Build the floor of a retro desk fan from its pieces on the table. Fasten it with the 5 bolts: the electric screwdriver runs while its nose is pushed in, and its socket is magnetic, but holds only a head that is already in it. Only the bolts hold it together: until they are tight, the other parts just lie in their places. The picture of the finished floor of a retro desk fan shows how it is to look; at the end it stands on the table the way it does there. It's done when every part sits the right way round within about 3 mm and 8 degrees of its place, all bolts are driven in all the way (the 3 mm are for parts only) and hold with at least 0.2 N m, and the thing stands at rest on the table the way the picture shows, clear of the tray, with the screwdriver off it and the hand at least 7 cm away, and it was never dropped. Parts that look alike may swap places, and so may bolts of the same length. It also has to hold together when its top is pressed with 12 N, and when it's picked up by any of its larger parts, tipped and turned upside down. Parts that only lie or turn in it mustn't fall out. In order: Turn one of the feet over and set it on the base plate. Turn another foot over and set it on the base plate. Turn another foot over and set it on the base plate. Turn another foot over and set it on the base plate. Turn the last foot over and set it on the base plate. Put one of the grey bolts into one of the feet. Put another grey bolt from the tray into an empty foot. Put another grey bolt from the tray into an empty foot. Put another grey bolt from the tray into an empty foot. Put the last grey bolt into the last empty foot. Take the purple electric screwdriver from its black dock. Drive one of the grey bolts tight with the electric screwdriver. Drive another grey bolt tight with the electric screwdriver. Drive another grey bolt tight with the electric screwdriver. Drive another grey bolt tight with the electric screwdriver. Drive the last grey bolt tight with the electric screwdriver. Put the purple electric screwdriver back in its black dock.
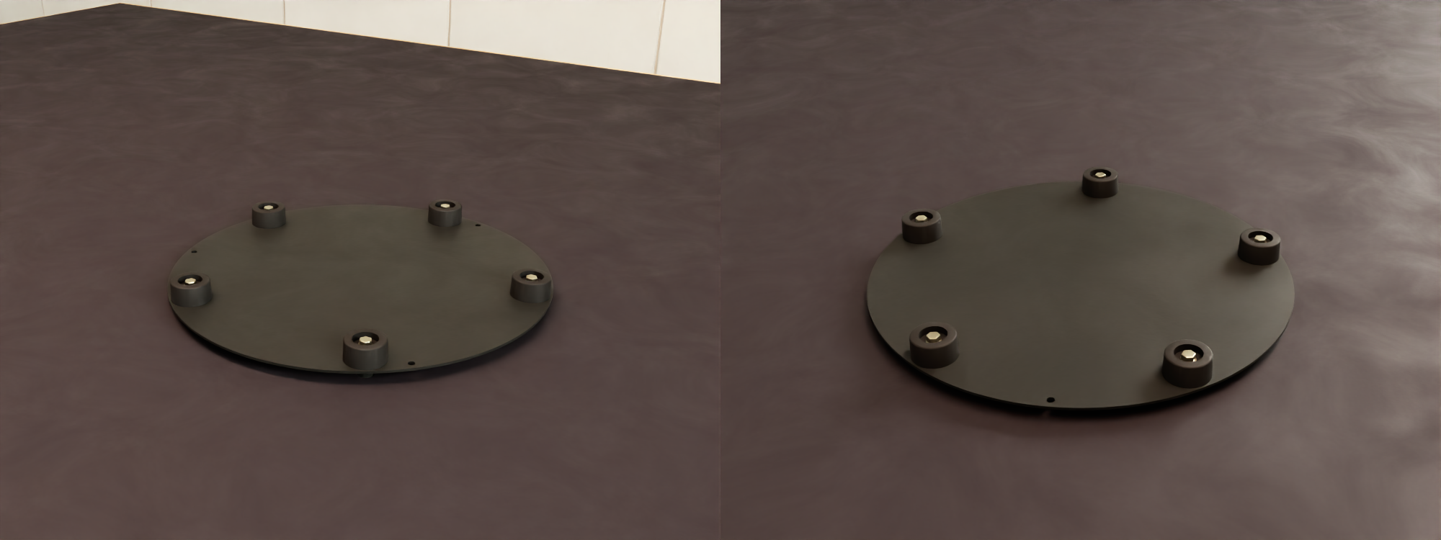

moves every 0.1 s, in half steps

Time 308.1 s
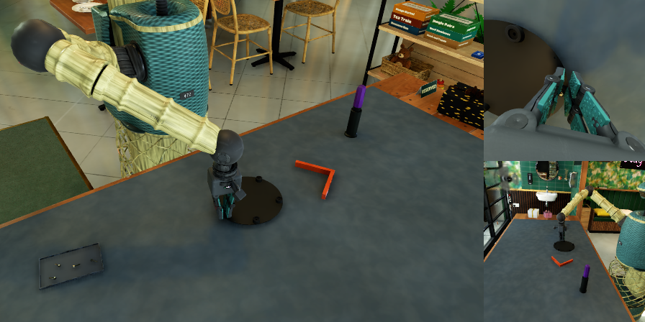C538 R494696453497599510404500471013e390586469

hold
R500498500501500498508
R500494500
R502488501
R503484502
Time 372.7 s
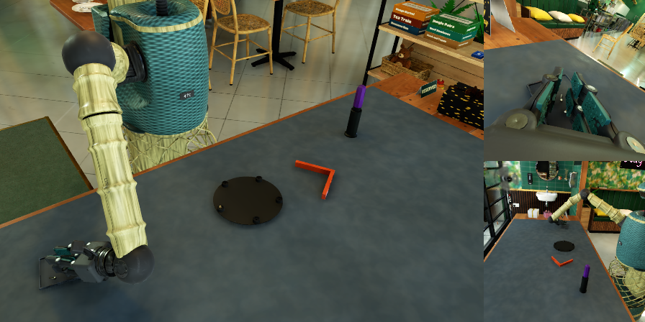C538 R398694404412536531533500594017e417592469

R501506506
R501512506
R501512506
R501510503
R500506500
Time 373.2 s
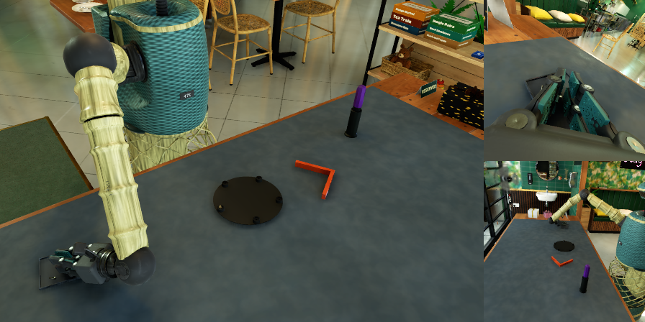C538 R398697405412536531533500594010e417593469

hold
hold
R499500502500500500497
hold
hold
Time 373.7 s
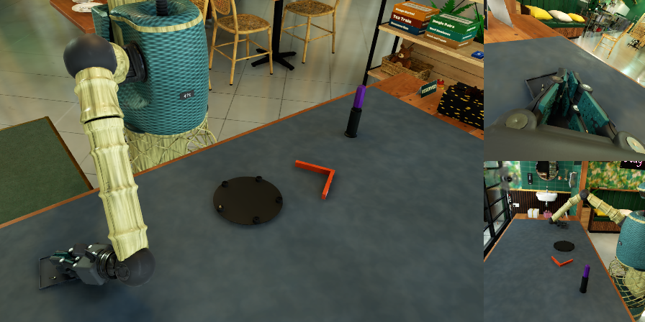C538 R398697405412536531533500594006e417593469

hold
hold
R502500501500500500497
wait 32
R500498500
R502494501498498499500
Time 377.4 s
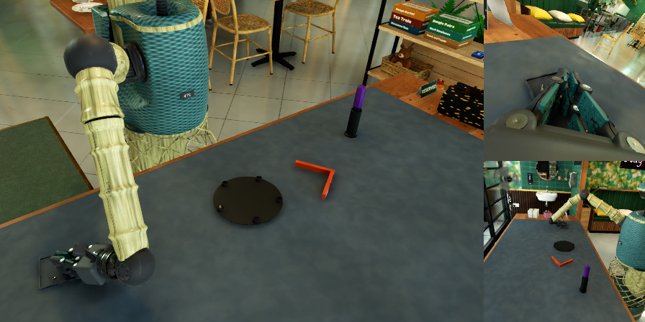C538 R398697405412536531533500594006e417593469

R504490505e491486503
R513482513499492494500
R523476523498484492500
R541468535496472485500
R557466548496464478500
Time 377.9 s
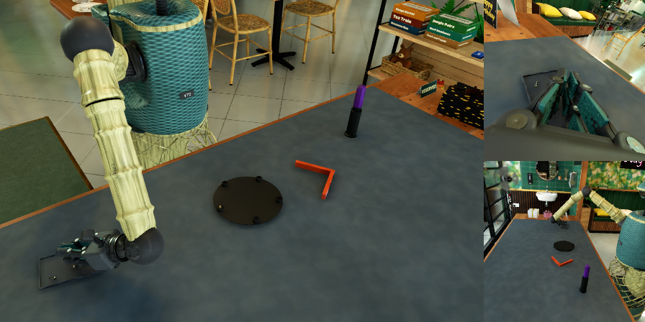C538 R403692409411542518520500598006e416582475

R564468558498456474500e473404564
R568474563499452473500
R569478566503452471500e455418563
R569478566506450470500
R567480562507450471500e434440552
